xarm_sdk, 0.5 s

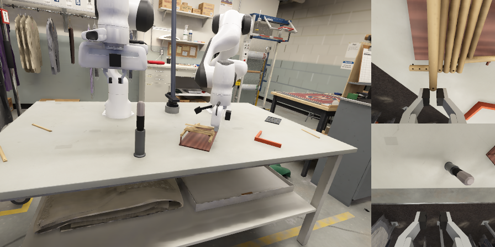R 598 -398 299, 0 1 -100, 1 100 1, 20. L 568 28 103, 1 2 -100, -80 60 0, 10. Camera 1292 -425 406, -87 36 -33, 35 93 10
right.set_servo_cartesian([597.6, -397.7, 299.3, 179.6, -0.2, 179.6])
right.set_gripper_position(208)
left.set_servo_cartesian([567.9, 28.4, 103.4, 180.0, 1.4, -126.6])
left.set_gripper_position(110)

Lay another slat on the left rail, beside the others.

right.set_servo_cartesian([597.7, -397.2, 299.1, 179.5, -0.3, 179.7])
left.set_servo_cartesian([569.2, 29.3, 88.1, 180.0, 1.4, -126.7])
left.set_gripper_position(80)
